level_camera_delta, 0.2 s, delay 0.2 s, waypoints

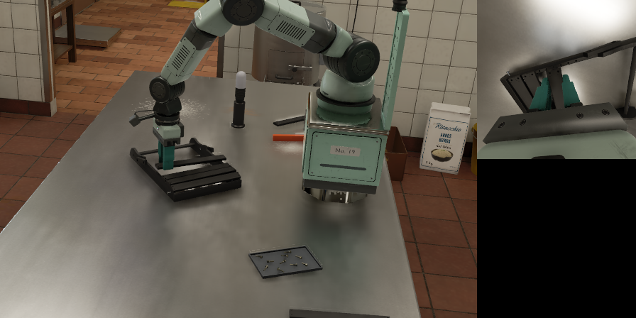R -155 816 1697, 0 100 0, -42 0 91, 25. Camera 874, 3 42 91, 100 -6 0

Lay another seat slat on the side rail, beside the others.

R500508500500500500492
